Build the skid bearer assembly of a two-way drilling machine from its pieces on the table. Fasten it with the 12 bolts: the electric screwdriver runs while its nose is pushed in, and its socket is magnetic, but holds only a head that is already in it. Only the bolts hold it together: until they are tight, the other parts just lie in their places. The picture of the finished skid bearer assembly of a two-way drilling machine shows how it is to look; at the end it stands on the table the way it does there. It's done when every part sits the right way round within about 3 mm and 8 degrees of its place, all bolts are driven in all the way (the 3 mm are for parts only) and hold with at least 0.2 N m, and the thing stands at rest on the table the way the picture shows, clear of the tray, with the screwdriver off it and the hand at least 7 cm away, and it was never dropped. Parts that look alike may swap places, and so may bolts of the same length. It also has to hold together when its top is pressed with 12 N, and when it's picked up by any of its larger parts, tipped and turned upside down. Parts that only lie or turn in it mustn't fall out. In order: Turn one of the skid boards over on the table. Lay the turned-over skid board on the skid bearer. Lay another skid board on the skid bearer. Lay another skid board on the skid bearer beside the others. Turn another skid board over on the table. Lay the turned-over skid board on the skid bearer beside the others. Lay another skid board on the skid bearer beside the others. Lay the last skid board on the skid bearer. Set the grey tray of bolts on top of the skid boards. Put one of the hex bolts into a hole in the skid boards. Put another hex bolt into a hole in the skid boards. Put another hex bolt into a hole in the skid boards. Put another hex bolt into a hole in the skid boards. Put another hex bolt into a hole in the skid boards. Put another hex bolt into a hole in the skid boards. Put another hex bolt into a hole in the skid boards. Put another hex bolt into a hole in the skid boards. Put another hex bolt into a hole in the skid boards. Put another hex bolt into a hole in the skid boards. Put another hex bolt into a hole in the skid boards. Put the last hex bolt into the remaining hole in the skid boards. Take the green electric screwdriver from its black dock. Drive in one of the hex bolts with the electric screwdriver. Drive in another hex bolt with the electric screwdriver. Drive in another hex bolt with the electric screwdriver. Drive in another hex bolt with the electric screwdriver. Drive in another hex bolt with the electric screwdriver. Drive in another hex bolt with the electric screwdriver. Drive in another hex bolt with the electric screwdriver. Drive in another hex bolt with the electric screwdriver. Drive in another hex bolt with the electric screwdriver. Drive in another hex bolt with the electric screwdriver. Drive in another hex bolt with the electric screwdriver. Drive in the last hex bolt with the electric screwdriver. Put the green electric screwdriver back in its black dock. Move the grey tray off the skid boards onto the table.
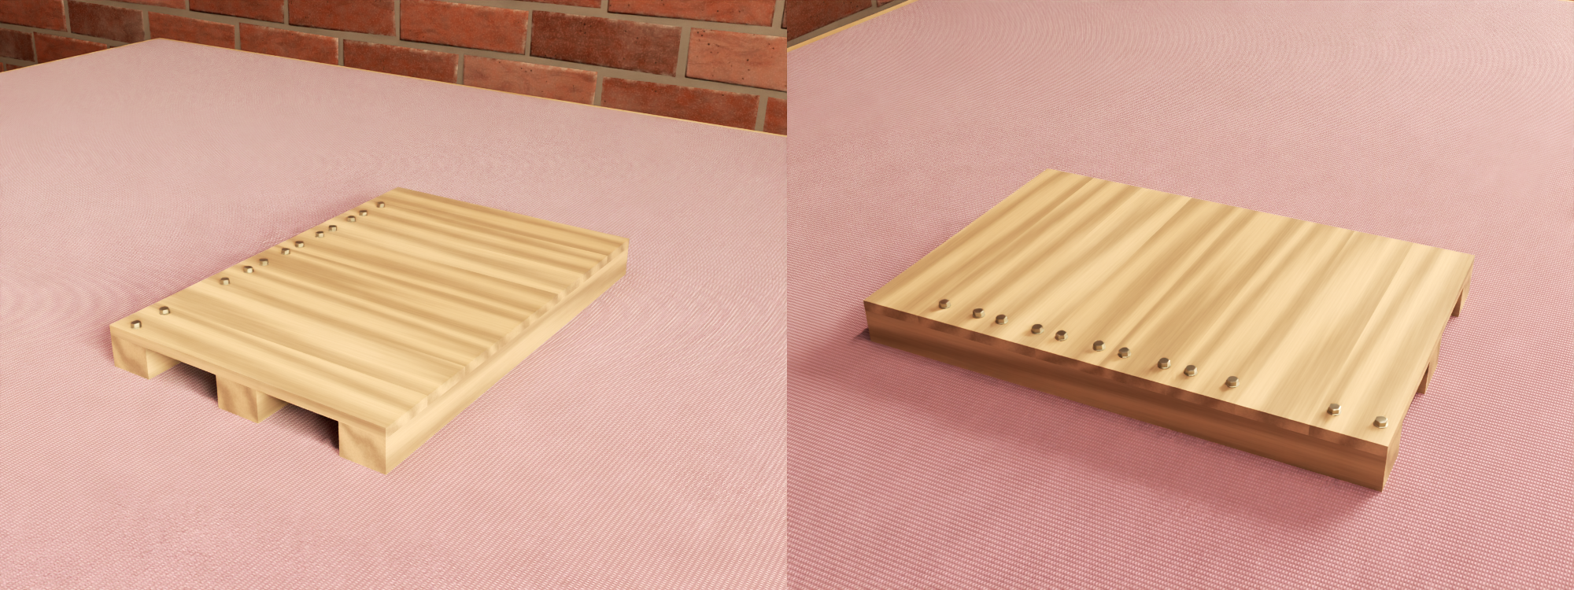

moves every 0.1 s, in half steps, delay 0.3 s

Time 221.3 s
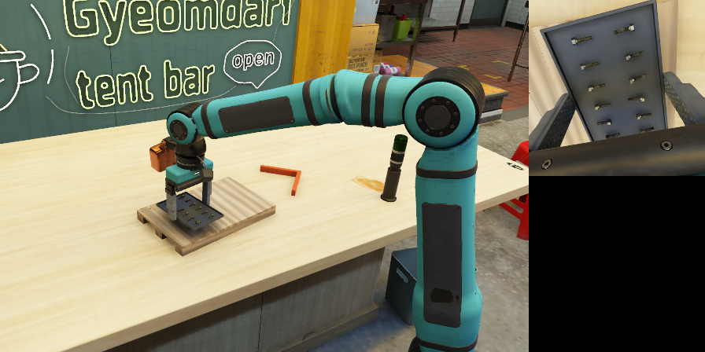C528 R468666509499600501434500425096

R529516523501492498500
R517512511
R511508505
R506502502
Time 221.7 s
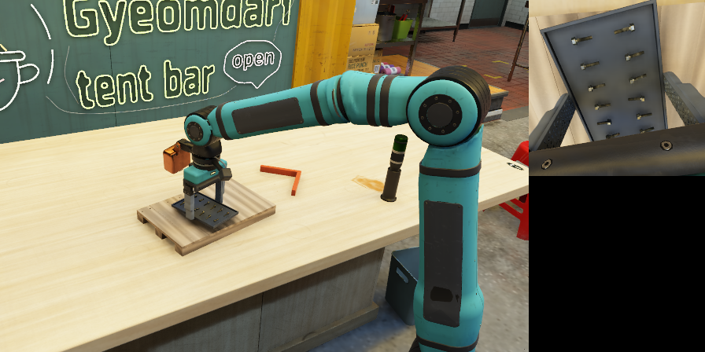C528 R474671516500600501440500420096

R504498501
R504496501
R502496501
R502498501
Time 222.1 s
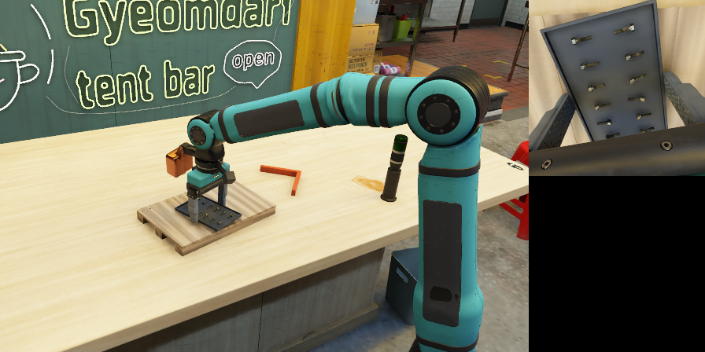C528 R475673517500600501441500420096

R502498501
R502498499
hold
hold
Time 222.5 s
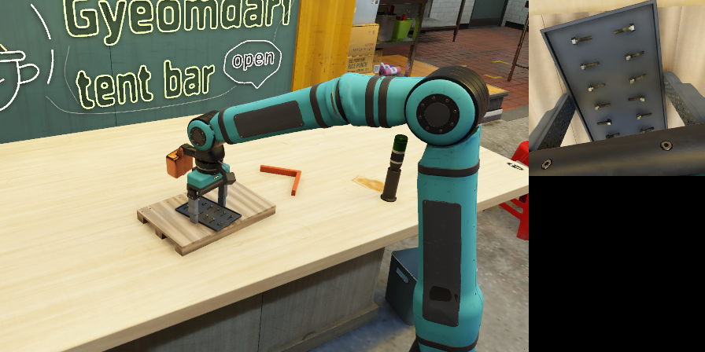C528 R475674517500600501441500420096

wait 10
R502500499500498500514
hold
hold
hold
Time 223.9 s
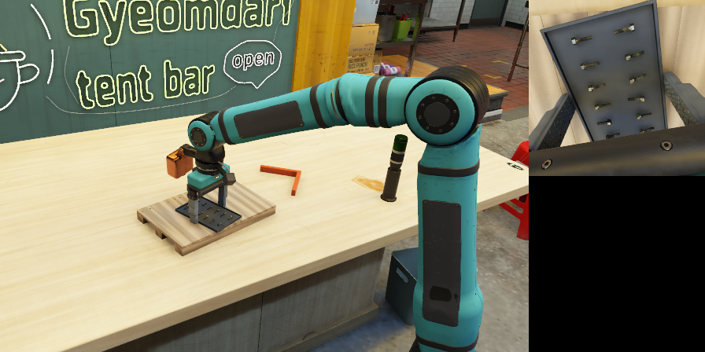C528 R475674517499600500440500420097

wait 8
R502496501
R502490501
R505478497
R508464494
R515452490
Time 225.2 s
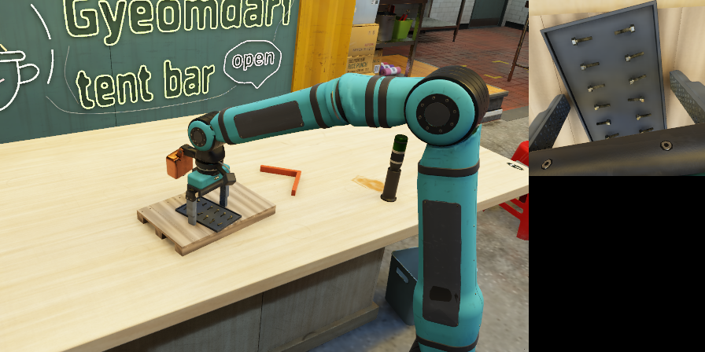C528 R475674517500600500441500419110

R520446487
R525448486
R527452485
R522462488
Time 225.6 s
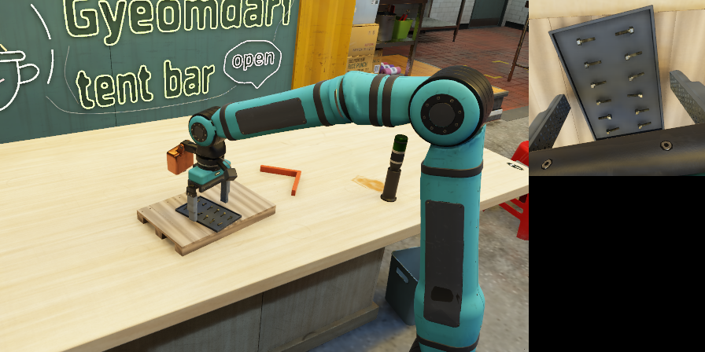C528 R477669516500600500441500419110

R516472488
R509482492
hold
hold
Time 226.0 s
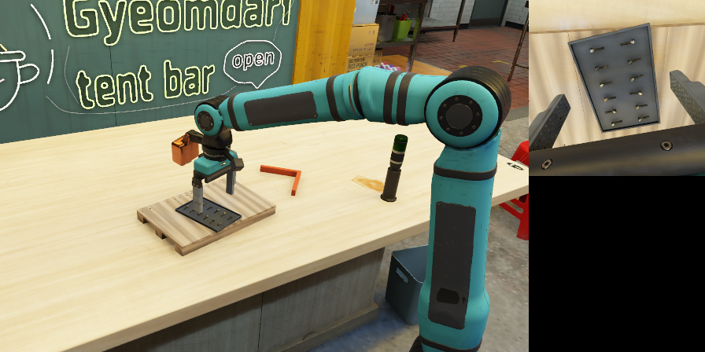C528 R480661514499600500441500419110

hold
hold
hold
hold
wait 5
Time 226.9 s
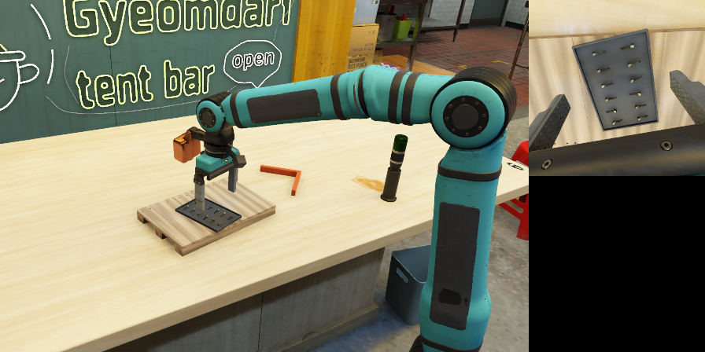C528 R481660513500600500441500419110

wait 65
R502498501501500502460
R502496501503494505460
R501496502505486510460
R501494504509472517460
R498494508514458525460
R495494511515446534471
R494496513515438540500
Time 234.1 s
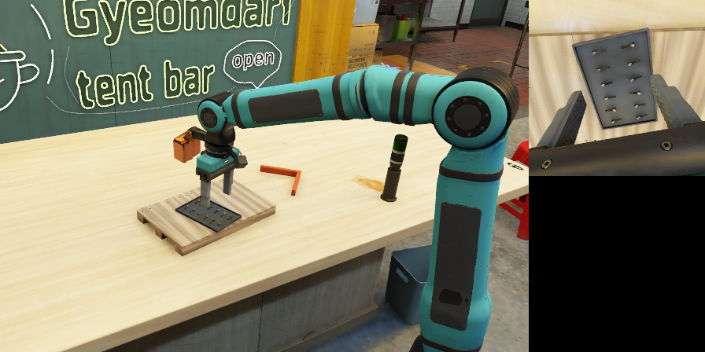C528 R481660513496600502445500417054

R495498515512436543500
R495498515509434547500
R495500515503434547500
R494502515501434546500
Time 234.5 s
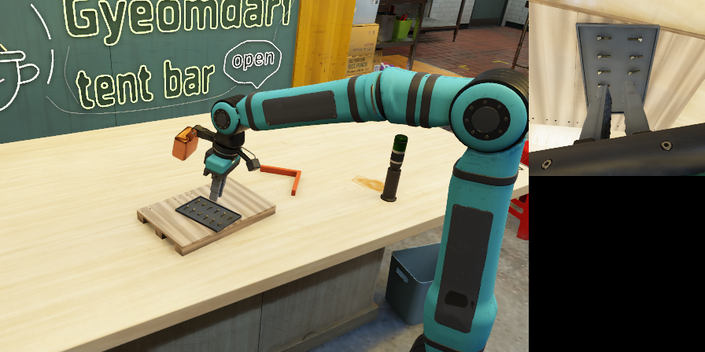C528 R480660515474596505477499403014

R491502516497434547500
R490504514493432546500
R490506514486432546500
R489508516483432543500
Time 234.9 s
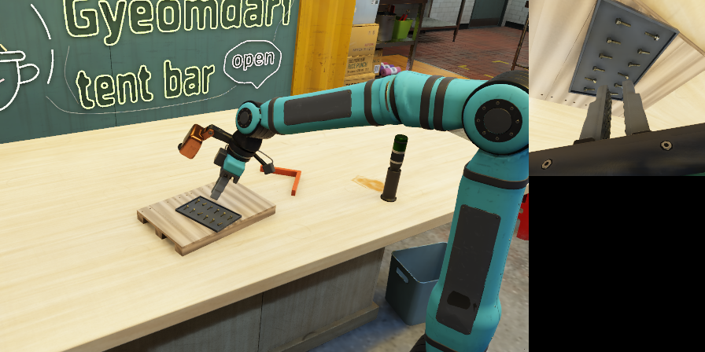C528 R479660518453588494510499401014

R491510516480434540500
R492512514479440536500
R495514511479450529500
R498514506484462520500
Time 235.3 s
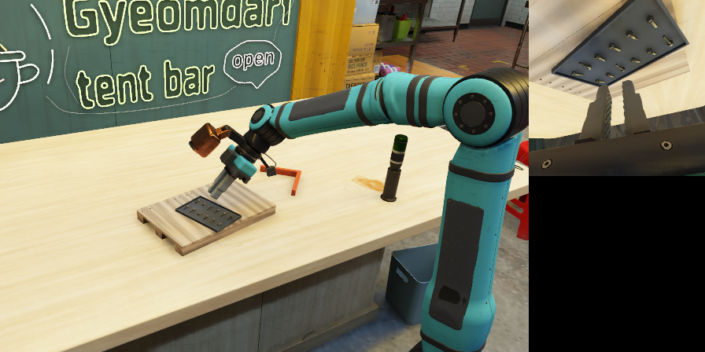C528 R476662521439571464551500414014

R501512502490476512500
R501508498494488505500
hold
R501502496
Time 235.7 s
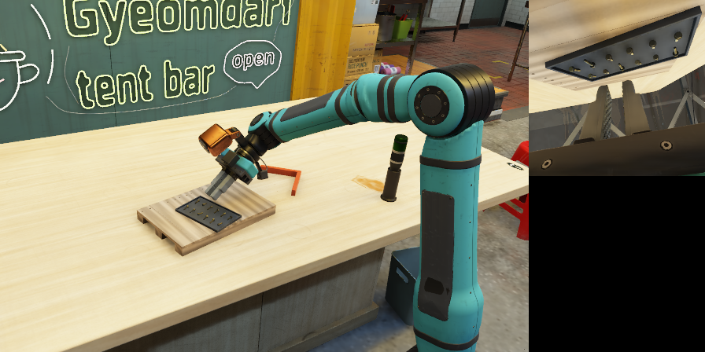C528 R476664522441559445569501428014

hold
hold
hold
hold
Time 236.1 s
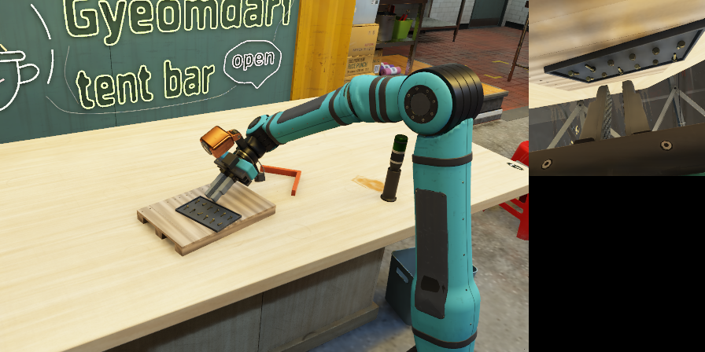C528 R476665522442557442571500430014

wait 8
R502500499
R502504499
R501510498
R501518498
R499524498
R501524498
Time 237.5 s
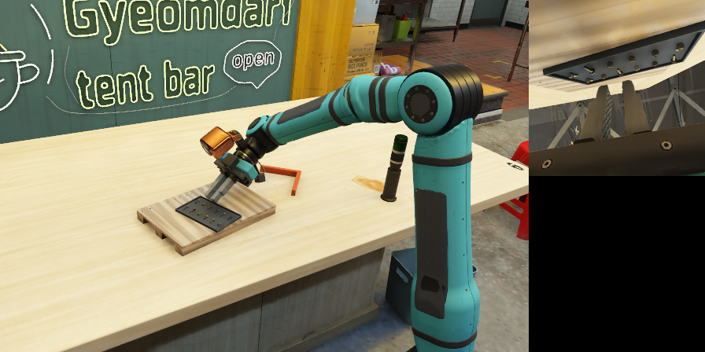C528 R476666522442557442571500430014

R501520498
R500512500
R500508500
hold
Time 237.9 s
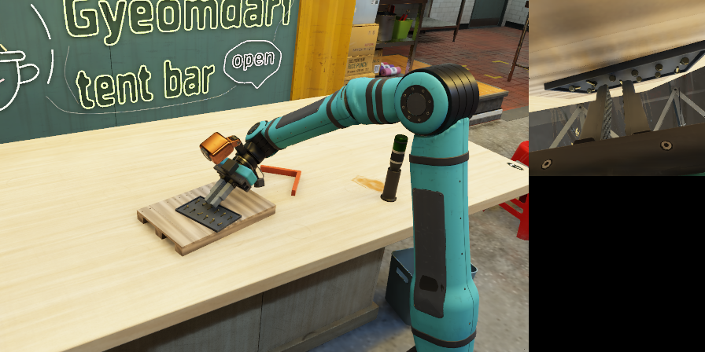C528 R476670522443557442571500430014

hold
hold
hold
hold
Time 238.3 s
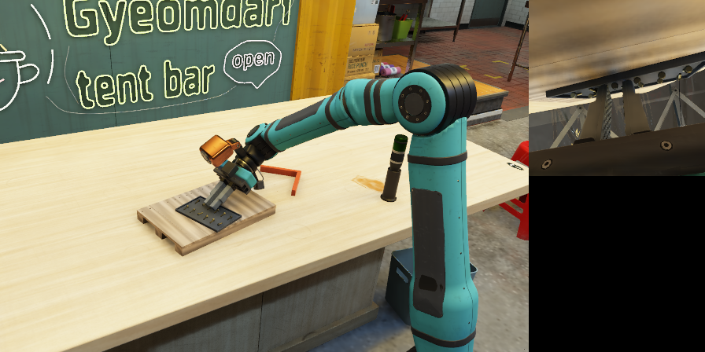C528 R475671522442557442571500430014

hold
hold
hold
R501498498500500500486
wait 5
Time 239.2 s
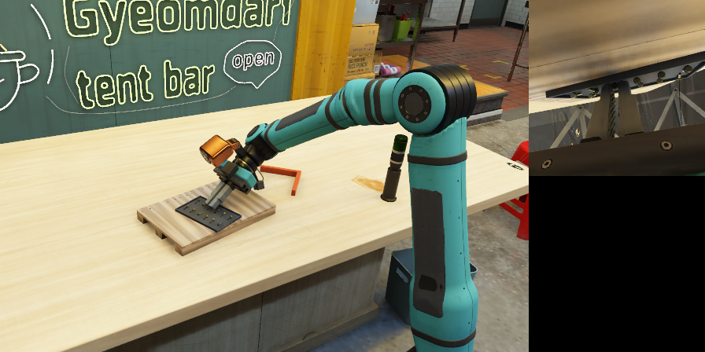C528 R475671522442557441571500430006

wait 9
R502496501
R502490501502500501500
R502482507508500494500
R501474517517500486500
R497470530529500473500
R495472544542502458500
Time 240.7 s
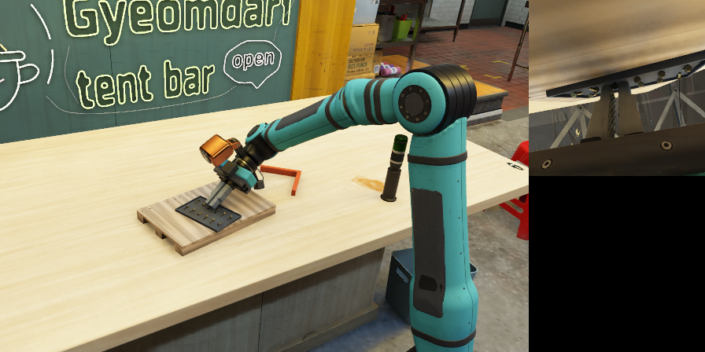C528 R476670523443559443571500430006

R492478556553502447500
R493482565560502438500
R492488569565502436500
R494492571565502436500
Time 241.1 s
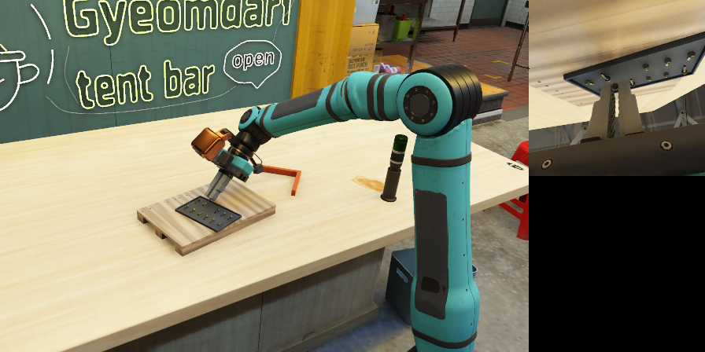C528 R475666529456578456571500430006

R494496569567502434500
R494498569567502434500
R493504565565502436500
R493508560559502442500
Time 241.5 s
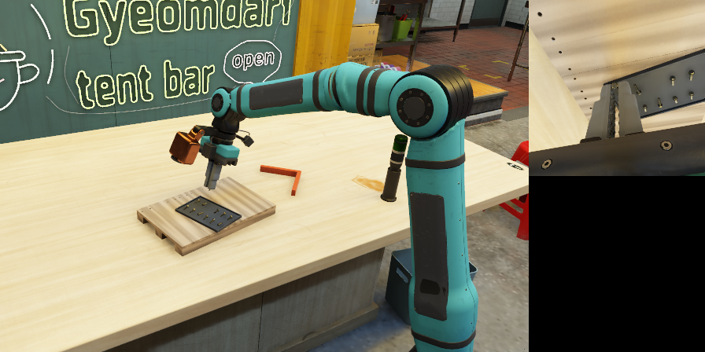C528 R474665540489599488570499429006

R494514550548502451500
R496516536535500465500
R500518523523500478500
R502514509
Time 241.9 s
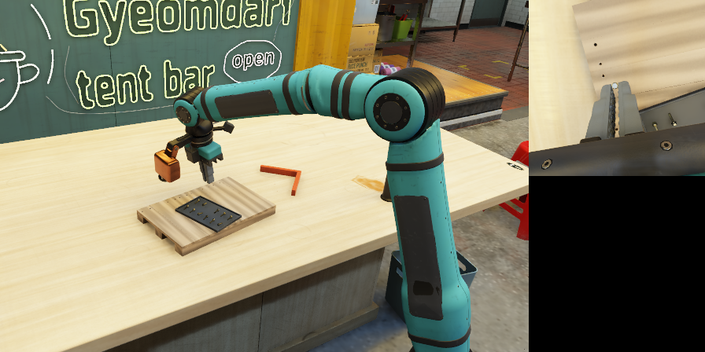C528 R472667550522595521569500428006

R503510503
R502504501501500498500
hold
hold
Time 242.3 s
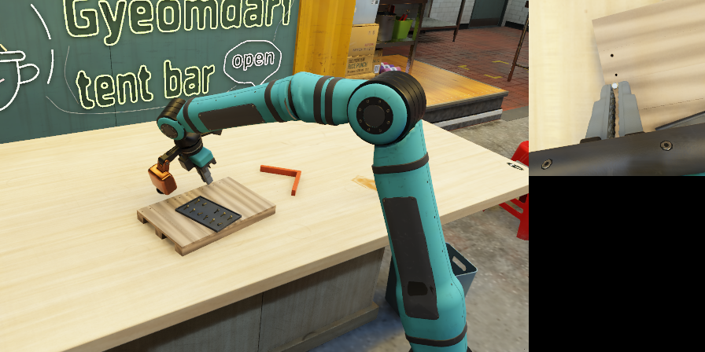C528 R472670553531590531569501428006

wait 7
R504498501
R509500505
R516500509
R521500514
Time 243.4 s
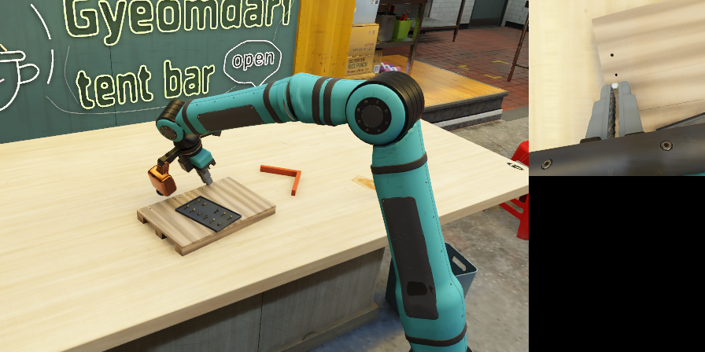C528 R472670553532590530569500428006

R524500518
R523500519
R523500519
R522498519
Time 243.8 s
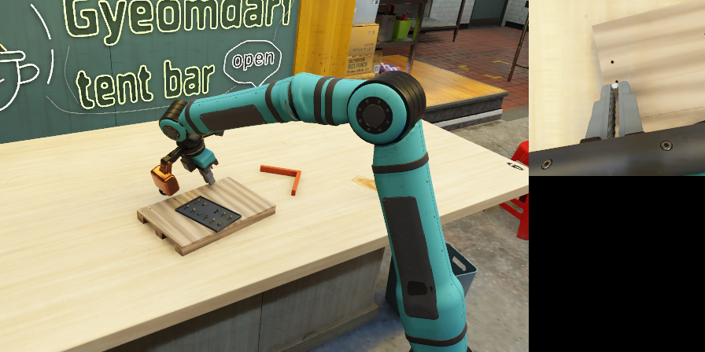C528 R474670555531590530569500428006

R519500514
R514502508
R510504503
R504504499
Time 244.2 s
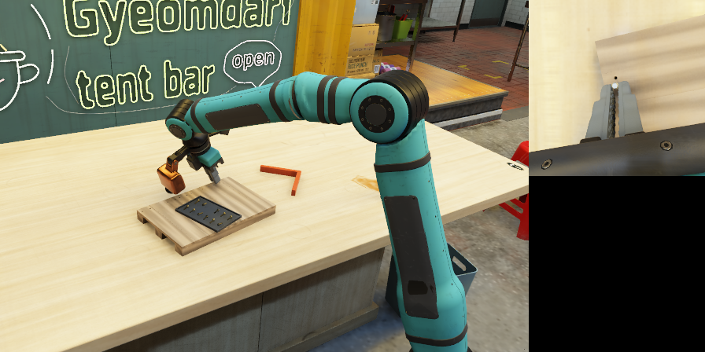C528 R477671558531590530569500428006

hold
R502502501
R502500501
R502500501
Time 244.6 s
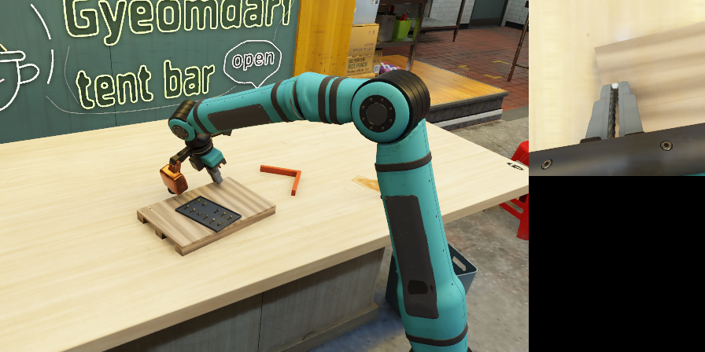C528 R478672558532590530569500428006

R502500499
R502502499
hold
R502502499
R502502499
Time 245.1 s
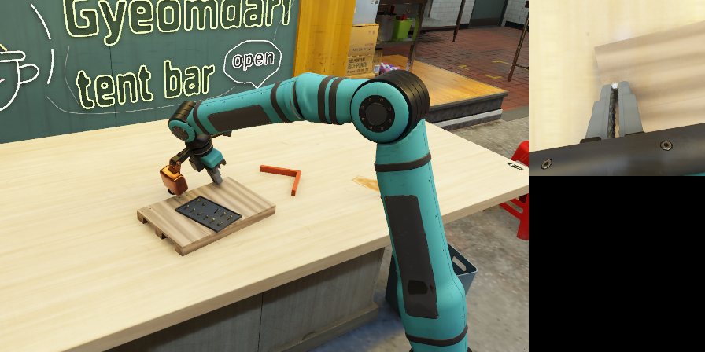C528 R478672559532590531569500428006

hold
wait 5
R502498499500500500514
R502498499500500500508
hold
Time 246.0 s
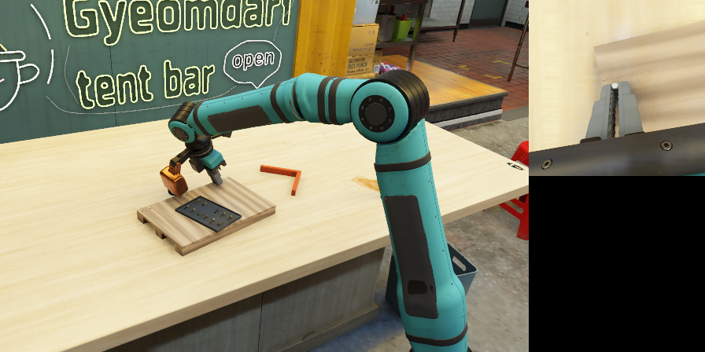C528 R478673559531590531569500428006

hold
hold
hold
hold
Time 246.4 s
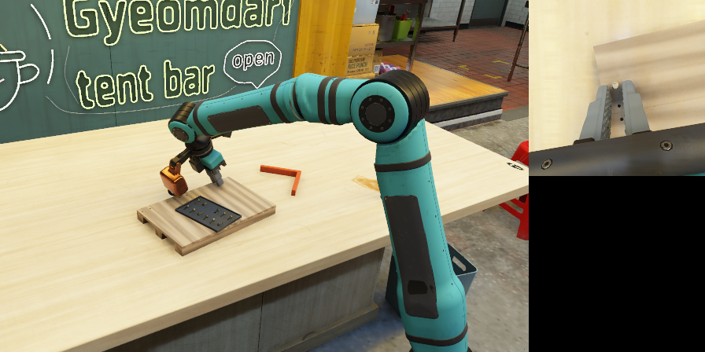C528 R478673558532590531569500428014

hold
hold
hold
hold
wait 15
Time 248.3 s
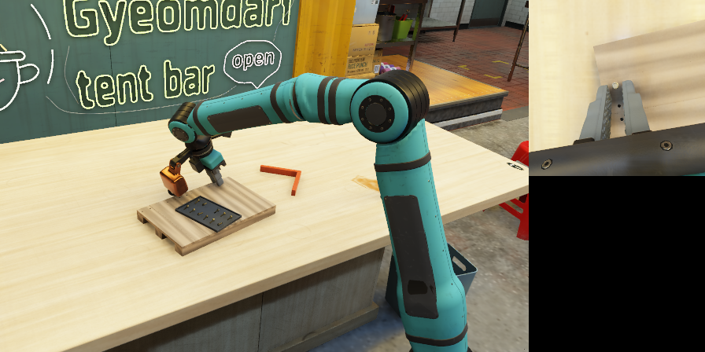C528 R478673558532590531569500428014

hold
hold
hold
hold
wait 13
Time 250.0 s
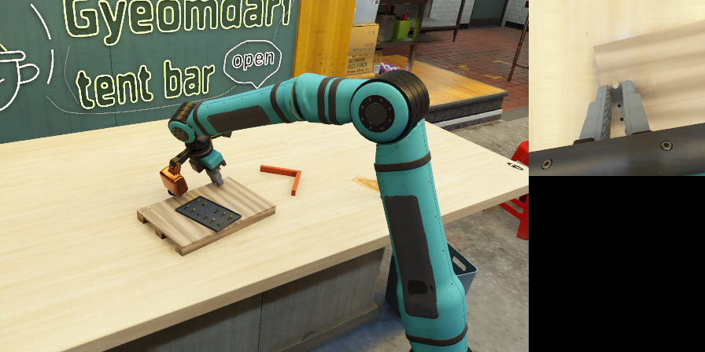C528 R478673558532590531569500428014

hold
hold
hold
hold
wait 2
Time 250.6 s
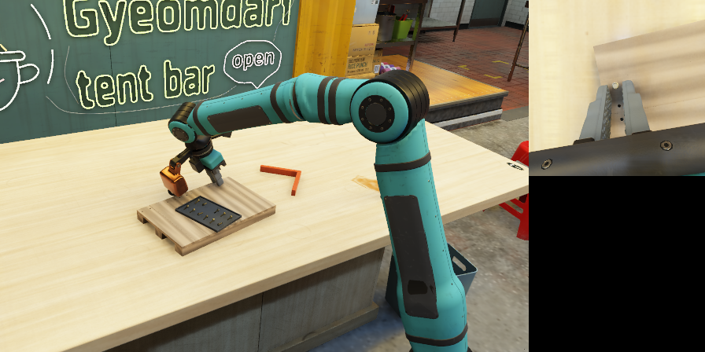C528 R478673558532590531569500428014

hold
hold
R501494498
R501488498
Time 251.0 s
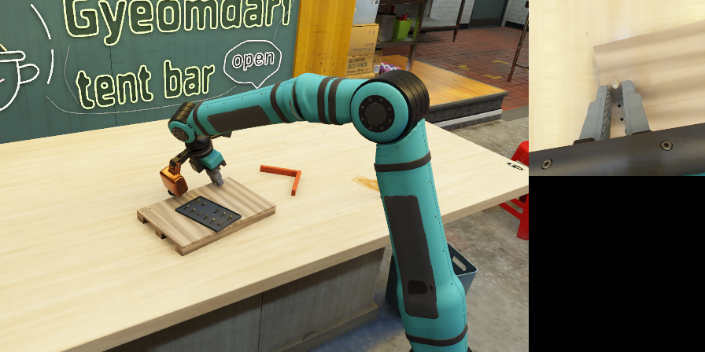C528 R478673558532590531569500428014

R501476498
R499466498499500504500
R497460491493500508500
R494460477485500516500
R492464458471498529500
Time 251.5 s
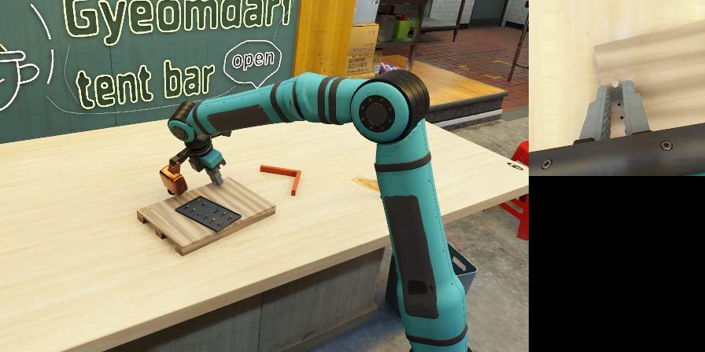C528 R478671558532590531569500428014

R488468440458498542500
R483472424447496553500
R477478414440498562500
R472482410437496565500
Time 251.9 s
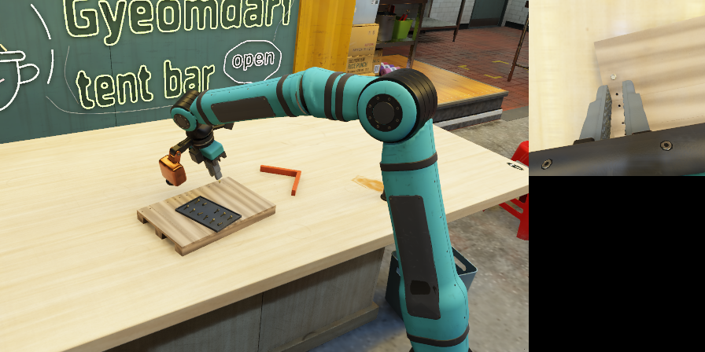C528 R476665553519596518570500428014

R470486410437498567500
R470490410435498566500
R470496410435498564500
R470500412436496562500
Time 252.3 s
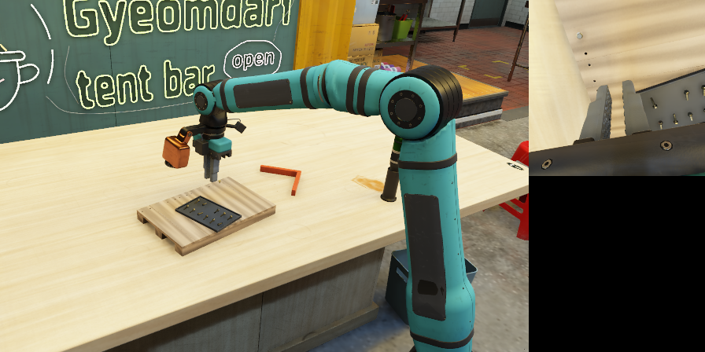C528 R473662540489599489571500430014

R472506417441496560500
R479512431450498550500
R486516448461500539500
R493514467474500524500
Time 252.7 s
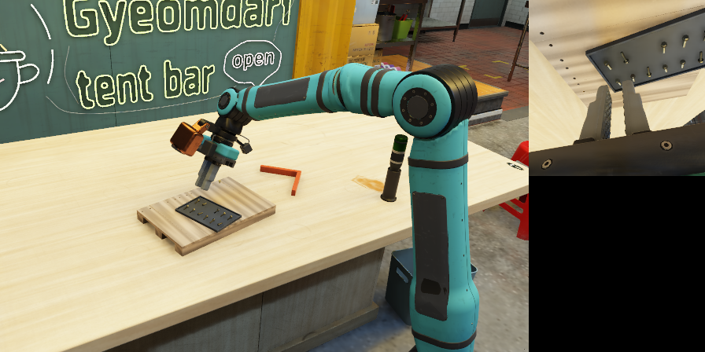C528 R468662526458580456572500431014

R497512482
hold
hold
hold
